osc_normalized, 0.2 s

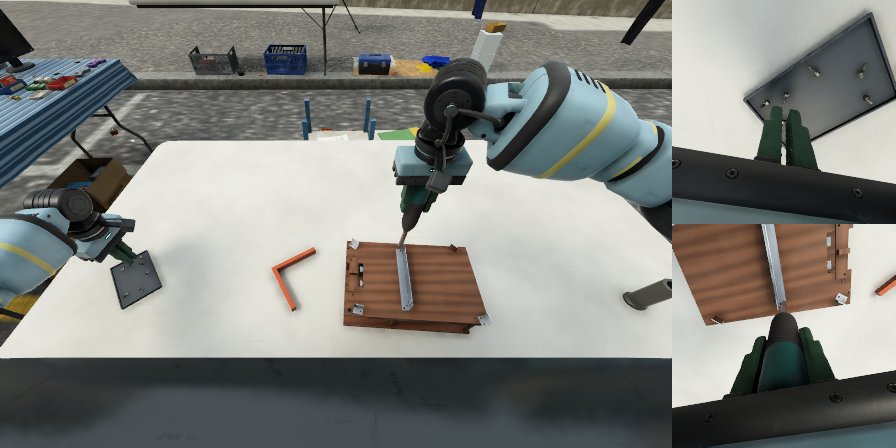R 480 -157 260, 0 -1 -100, 0 100 -1, 32. L 489 563 40, 0 0 -100, -99 13 0, 6. Base. Camera 156 0 610, 62 0 -78, 0 -100 0

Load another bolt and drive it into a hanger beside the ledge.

[-0.002, 0.000, -0.028, 0.000, 0.000, 0.000, 1.00, 0.000, 0.000, 0.000, 0.000, 0.000, 0.000, 0.85, 0.000, 0.000, 0.000]
